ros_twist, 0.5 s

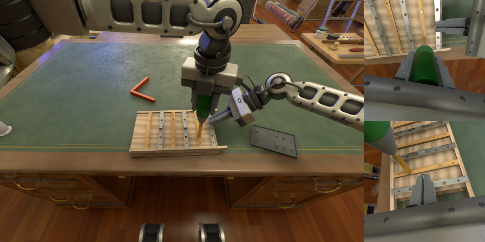R 443 -103 69, -3 76 -64, 100 5 0, 2. L 403 -59 172, 0 0 -100, -30 -95 0, 38. Base. Head 0 50. Camera 116 0 456, 64 0 -77, 0 -100 0

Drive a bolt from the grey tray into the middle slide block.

right_twist: {linear: {x: 0.000, y: 0.000, z: 0.000}, angular: {x: 0.00, y: 0.00, z: 0.00}}
right_gripper: {position: 0.000}
left_twist: {linear: {x: 0.000, y: 0.000, z: 0.000}, angular: {x: 0.00, y: 0.00, z: 0.00}}
left_gripper: {position: 0.000}
cmd_vel: {linear: {x: 0.000, y: 0.000}, angular: {z: 0.000}}
head: {pan: 0.00, tilt: 0.00}
